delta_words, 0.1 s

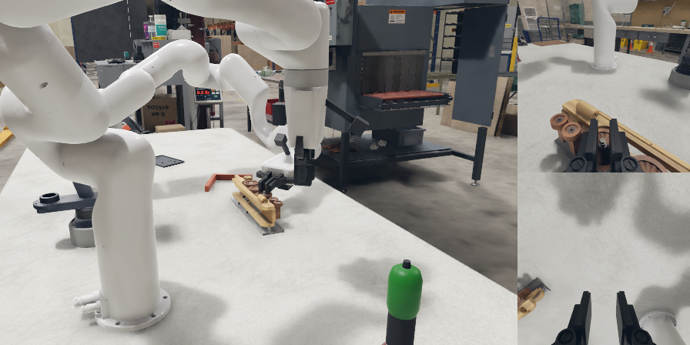R 80 222 756, 1 100 0, -27 0 -96, 26. L 18 351 1063, -50 15 -85, -87 -3 50, 11. Camera 1201, 0 29 96, 100 1 0

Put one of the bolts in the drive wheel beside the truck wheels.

R right 0 L up 9 tipaway 0
